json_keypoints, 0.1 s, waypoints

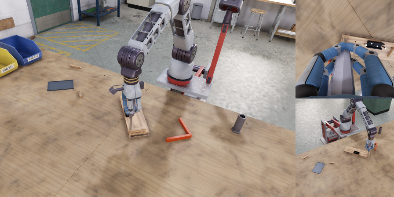R 914 -49 160, -3 4 -100, -64 -76 -1, 0, tips 21 -2 144, 18 7 145, -18 4 145, -18 -6 144. Base. Camera 1562 265 764, -75 -28 -59, -42 91 9
{"arm": {"points": [917.8, -54.4, 280.2, 920.4, -41.6, 160.5, 907.5, -56.9, 160.3], "thumb": [20.7, -1.8, 144.2], "index": [18.4, 7.5, 145.1], "middle": [-18.4, 3.8, 145.3], "ring": [-18.4, -5.5, 144.0]}, "base": [0.0, 0.0, 0.000]}

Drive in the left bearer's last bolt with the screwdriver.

{"arm": {"points": [918.0, -53.3, 275.3, 920.3, -41.6, 155.4, 907.4, -56.9, 155.4], "thumb": [18.0, 20.1, 128.9], "index": [18.4, -27.3, 120.9], "middle": [-18.4, -30.4, 118.9], "ring": [-18.4, 27.4, 120.9]}, "base": [-0.1, 0.4, 0.000]}
